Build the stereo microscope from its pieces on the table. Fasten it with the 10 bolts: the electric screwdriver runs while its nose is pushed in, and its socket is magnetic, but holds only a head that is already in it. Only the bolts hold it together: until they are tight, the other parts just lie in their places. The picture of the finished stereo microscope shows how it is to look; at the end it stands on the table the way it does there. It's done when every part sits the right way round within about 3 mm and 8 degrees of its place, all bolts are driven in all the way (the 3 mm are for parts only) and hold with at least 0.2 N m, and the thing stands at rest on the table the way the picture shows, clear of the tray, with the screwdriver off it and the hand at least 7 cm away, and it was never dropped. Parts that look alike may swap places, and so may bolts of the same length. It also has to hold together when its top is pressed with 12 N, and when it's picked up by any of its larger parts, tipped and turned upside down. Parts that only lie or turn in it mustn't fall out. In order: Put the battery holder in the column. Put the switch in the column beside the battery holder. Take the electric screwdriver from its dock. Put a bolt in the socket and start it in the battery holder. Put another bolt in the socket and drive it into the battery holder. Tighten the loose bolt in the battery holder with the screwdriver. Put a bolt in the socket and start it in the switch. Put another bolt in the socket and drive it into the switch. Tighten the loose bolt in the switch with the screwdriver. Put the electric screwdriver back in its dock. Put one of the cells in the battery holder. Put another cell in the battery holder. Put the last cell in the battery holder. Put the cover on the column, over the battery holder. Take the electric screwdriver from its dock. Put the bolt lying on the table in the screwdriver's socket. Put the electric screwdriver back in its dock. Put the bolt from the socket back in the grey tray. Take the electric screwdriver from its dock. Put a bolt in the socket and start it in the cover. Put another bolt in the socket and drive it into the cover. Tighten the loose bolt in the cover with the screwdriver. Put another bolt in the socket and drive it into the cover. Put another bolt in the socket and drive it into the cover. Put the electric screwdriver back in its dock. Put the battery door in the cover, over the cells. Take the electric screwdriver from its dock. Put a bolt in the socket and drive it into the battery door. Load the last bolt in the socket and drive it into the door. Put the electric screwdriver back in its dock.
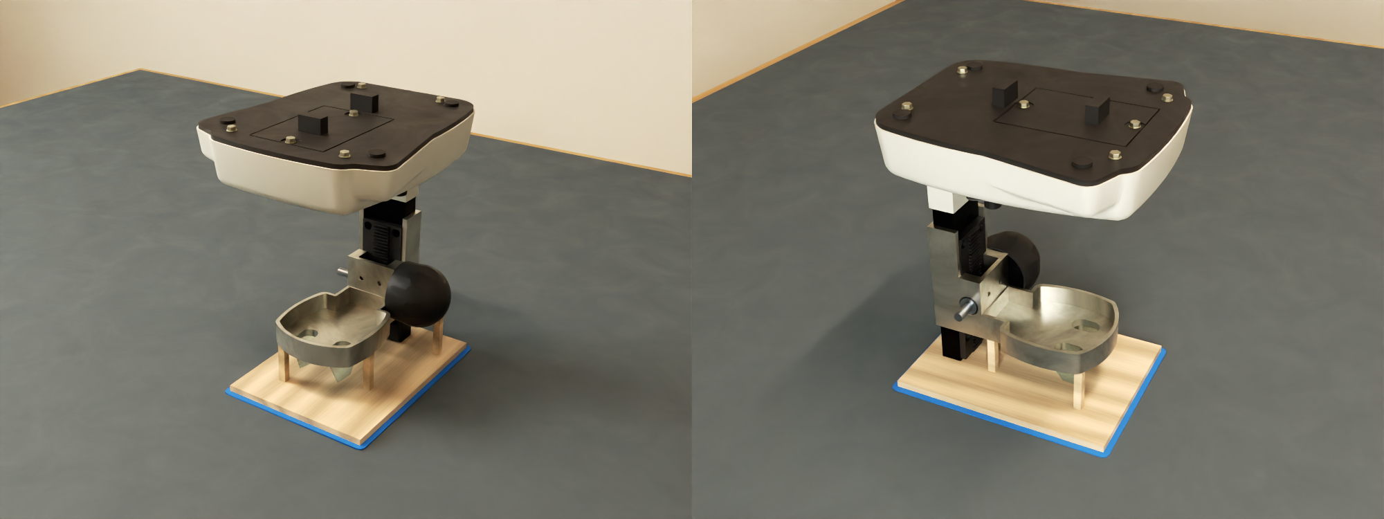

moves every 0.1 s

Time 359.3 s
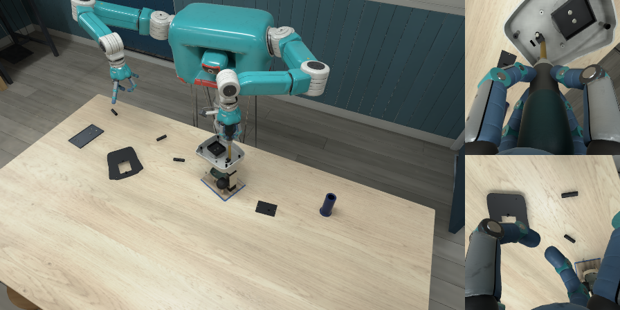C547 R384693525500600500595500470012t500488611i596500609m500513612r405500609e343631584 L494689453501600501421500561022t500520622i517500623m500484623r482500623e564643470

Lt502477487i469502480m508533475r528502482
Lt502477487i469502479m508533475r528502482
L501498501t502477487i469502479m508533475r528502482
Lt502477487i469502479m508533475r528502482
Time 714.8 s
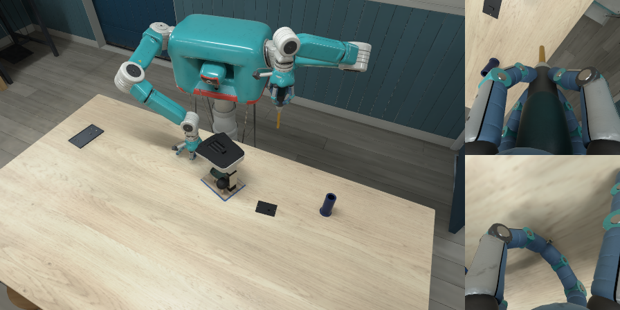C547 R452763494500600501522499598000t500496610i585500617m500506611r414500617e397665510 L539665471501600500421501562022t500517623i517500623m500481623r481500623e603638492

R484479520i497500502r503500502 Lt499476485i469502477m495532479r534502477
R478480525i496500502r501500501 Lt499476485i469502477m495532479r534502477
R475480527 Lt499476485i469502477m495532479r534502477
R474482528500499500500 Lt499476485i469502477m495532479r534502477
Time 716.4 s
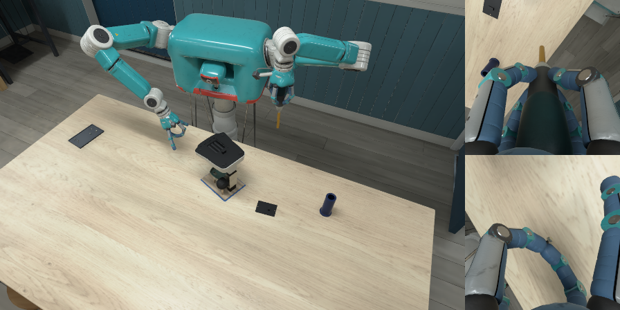C547 R438740503541590486413543522000t500496610i575500622m500506611r416500618e371637527 L538665471501600500421501562022t500517623i517500623m500481623r481500623e603637492

R501488491473461495500 Lt499476485i469502477m495532479r534502477
R501488490471462496500 Lt499476485i469502477m495532479r534502477
R502488491470463496500 Lt499476485i469502477m495532479r534502477
R503487491468465497500 Lt499476485i469502477m495532479r534502477
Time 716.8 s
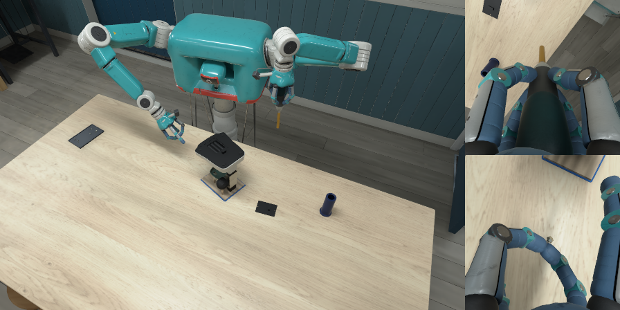C547 R439736498558579480423544453000t500496611i575500622m500506611r416500618e367637530 L538665471501600500421501562022t500517623i517500623m500481623r481500623e603637492

R503487492466466498500 Lt499476485i469502477m495532479r534502477
R502487492464468498500 Lt499476485i469502477m495532479r534502477
R502488492465470498500e484517512 Lt499476485i469502477m495532479r534502477
R501490493470477499500 Lt499476485i469502477m495532479r534502477
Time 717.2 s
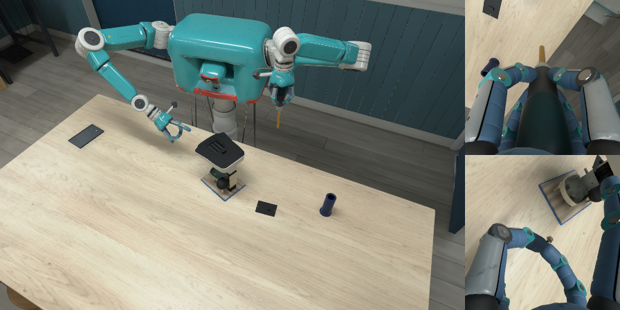C547 R440730494573563475465503406000t500496611i575500622m500506611r416500618e359644536 L538665471501600500421501562022t500517623i517500623m500481623r481500623e603638492

R501491494477484499500e494508505 Lt499476485i470502477m495532479r534502477
R500494497488491499500 Lt499476485i470502477m495532479r534502477
R500497500496497500500 Lt499476485i470502477m495532479r534502477
R501498501 Lt499476485i470502477m495532479r534502477
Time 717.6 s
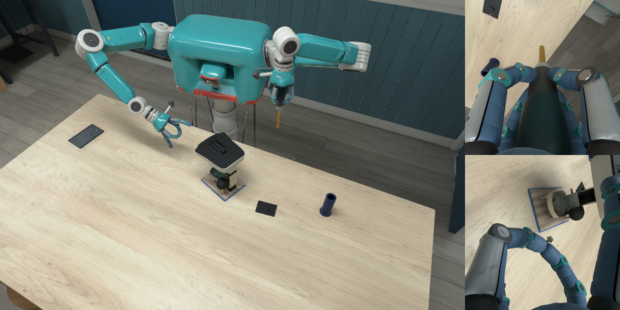C547 R441728492578557474480483403000t500496611i575500622m500506611r416500618e358646537 L539665471501600500421501562022t500517623i517500622m500481623r481500623e603638492

Lt499476485i470502477m495532479r534502477
Lt499476485i470502477m495532479r534502477
Lt499476485i470502477m495532479r534502477
Rt500509492m500485487 L500498501t499476485i470502477m495532479r534502477
Rt500513488m500481481 L492499503501500502500t499476485i470502477m495532479r534502477
Rm500480481 L481501505502500506500t499476485i470502477m495532479r534502477
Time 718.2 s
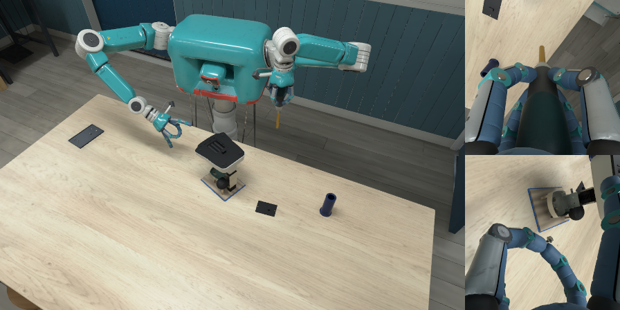C547 R441728492578557474480483404000t500496611i575500622m500506611r416500618e358646537 L537666471500600500421500562022t500517623i517500622m500481623r481500623e602638492

L468503507503500509500t499476485i470502477m495532479r534502477
Rm500480480 L457505508504500512500t499476485i470502477m495532479r534502477e485502484
L452506509504500513500t499476485i470502477m495532479r534502476
L452507509504500513500t499476485i470502477m495532479r534502476
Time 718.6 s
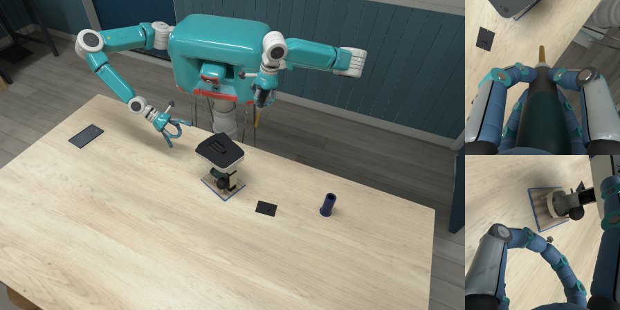C547 R441728492578557474480483404000t500496611i575500622m500506611r416500618e358646537 L522668474486599505422486561022t500517623i517500622m500481623r481500623e596639485

L453508508504500514500t499476485i470502477m495532479r534502476
L454509508504499514500t499476485i470502477m495532479r534502477
L454509509504500514500t499476485i470502477m494532479r534502476
L452508510505500514500t499476485i470502477m494532479r534502476
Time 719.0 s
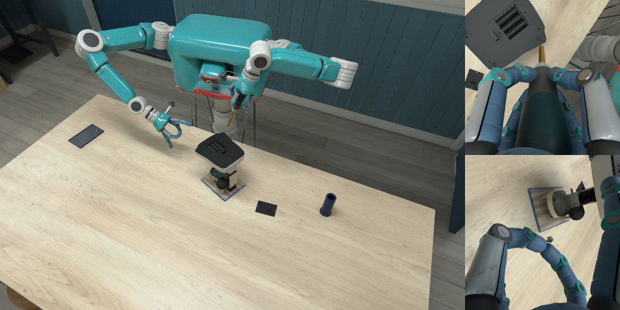C547 R441728492578557474480483404000t500496611i575500622m500506611r416500618e358646537 L499674478465593511428465560022t500517623i517500622m500481623r481500623e587645477

L451507509505500514500t499476485i470502477m494532479r534502476e476513484
L450508508504500514500t499476485i470502477m494532479r534502476
L455511507503500512500t499476485i470502477m494532479r534502476
L460515507503500509500t499476485i470502477m494532479r534502476
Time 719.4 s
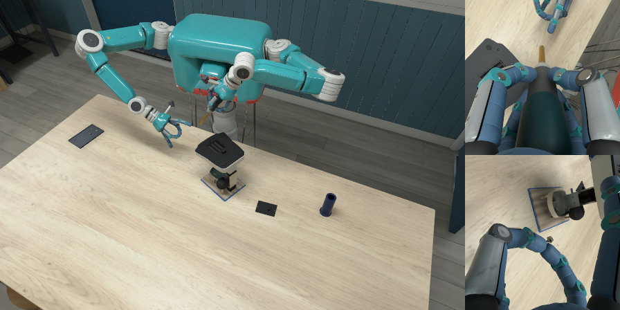C547 R441728492578557474480483404000t500496611i575500622m500506611r416500618e358646537 L480677481449585517435450557022t500517623i517500622m500481623r481500623e576651470

L467520507501500506500t499476485i470502477m494532479r534502476
L473525506t499476485i470502477m494532479r534502476
L479525506t499476485i470502477m494532479r534502476
L484523505t499476485i470502478m494532479r534502477
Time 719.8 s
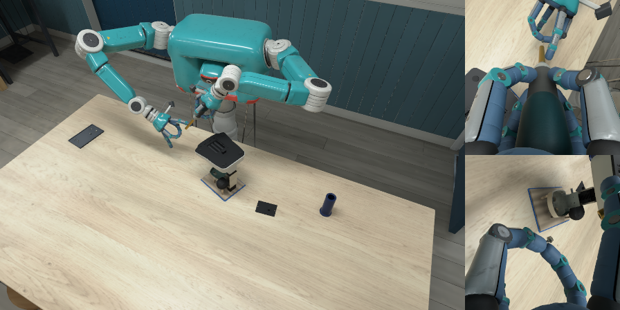C547 R441728492578557474480483404000t500496611i575500622m500506611r416500618e358646537 L465689483444581518439444556022t500517623i517500622m500481623r481500623e566658466

L490516505t499476485i470502478m494532479r534502477
L495508504t499476485i470502478m494532479r534502477
L498501502t499476485i470502478m494532479r534502477
Lt499476485i470502478m494532479r534502477
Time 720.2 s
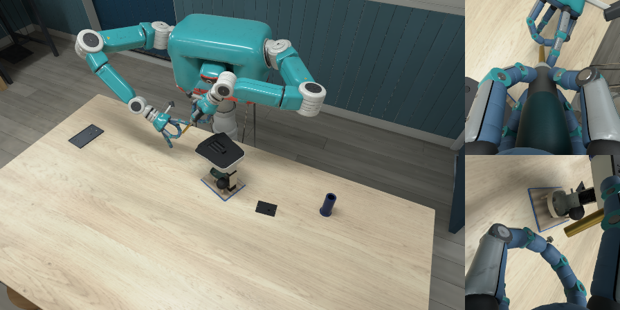C547 R441728492578557474480483404000t500496611i575500622m500506611r416500618e358646537 L462694484444581518439444556022t500517623i517500622m500481623r481500623e563661466

Lt499476485i470502478m494532479r533502477
Lt499476485i470502478m494532479r533502477
Lt499476485i470502478m494532479r534502477
Lt499476485i470502478m494532479r534502477
Lt499476485i470502478m494532479r534502477
Lt499476485i470502478m494532479r533502477
Lt499476485i470502478m494532479r533502477
Lt499476485i470502478m494532479r534502477
Lt499476485i470502478m494532479r534502477
Lt499476485i470502478m494532479r534502477
Lt499476485i470502478m494532479r533502477
Lt499476485i470502478m494532479r533502477
Lt499476485i470502478m494532479r534502477
Lt499476485i470502478m494532479r534502477
Lt499476485i470502478m494532479r534502477
Lt499476485i470502478m494532479r533502477
Lt499476485i470502478m494532479r533502477
L500498502t499476485i470502478m494532479r534502477
L499500504t499476485i470502478m494532479r534502477
L498501505t499476485i470502478m494532479r534502477
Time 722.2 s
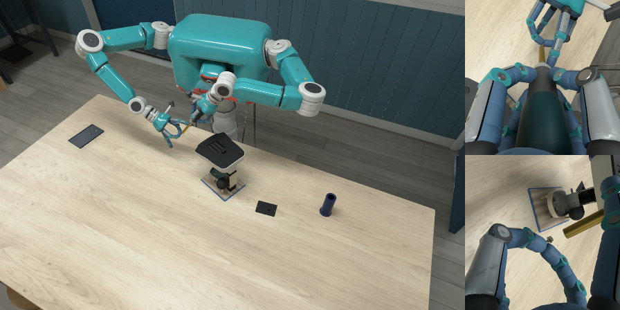C547 R441728492578557474480483404000t500496611i575500622m500506611r416500618e358646537 L461695485444581518439445556022t500517623i517500622m500481623r481500623e563661466

L498501505t499476485i470502478m494532479r533502477
L498500504t499476485i470502478m494532479r533502477
Lt499476485i470502478m494532479r534502477
Lt499476485i470502478m494532479r534502477
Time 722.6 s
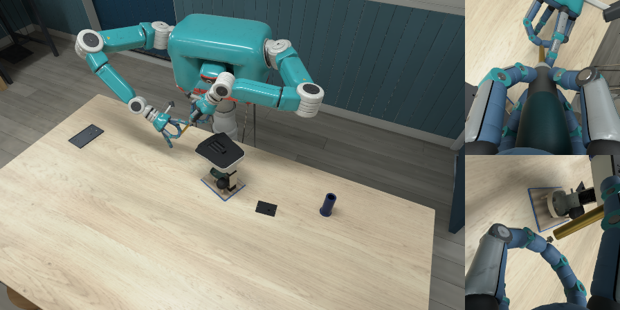C547 R441728492578557474480483404000t500496611i575500622m500506611r416500618e358646537 L460696486444581518439444556022t500517623i517500622m500481623r481500623e562662465

Lt499476485i470502478m494532479r534502477
Lt499476485i470502478m494532479r533502477
Lt499476485i470502478m494532479r533502477
Lt499476485i470502478m494532479r534502477
Lt499476485i470502478m494532479r534502477
Lt499476485i470502478m494532479r534502477
Lt499476485i470502478m494532479r533502477
Lt499476485i470502478m494532479r533502477
Lt499476485i470502478m494532479r534502477
Lt499476485i470502478m494532479r534502477
Lt499476485i470502478m494532479r534502477
Lt499476485i470502478m494532479r533502477
Lt499476485i470502478m494532479r533502477
Lt499476485i470502478m494532479r534502477
Lt499476485i470502478m494532479r534502477
Lt499476485i470502478m494532479r534502477
Lt499476485i470502478m494532478r533502477
Lt499476485i470502478m494532478r533502477
Lt499476485i471502478m494532479r534502477
L500499501t499476485i471502478m494532479r534501477
L499500500t499476485i471502478m494532479r534501477
L499500501t499476485i470502478m494532478r533501477
Rm500480479 L499500502t499476485i470502478m494532478r533501477
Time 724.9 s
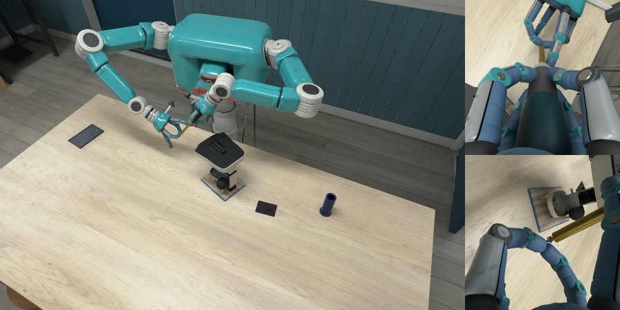C547 R441728492578557474480483404000t500496611i575500622m500506611r416500618e358646537 L460697486444581518439444556022t500517623i517500622m500481623r481500623e561662465

L499500502t499476485i470502479m494532479r533501477
L499499502501499500500t499476485i471502479m494532479r534501477
L500498502501498500500t499476485i471502478m494532478r533501477
L501498503503495499500t499476485i471501478m494532478r533501477
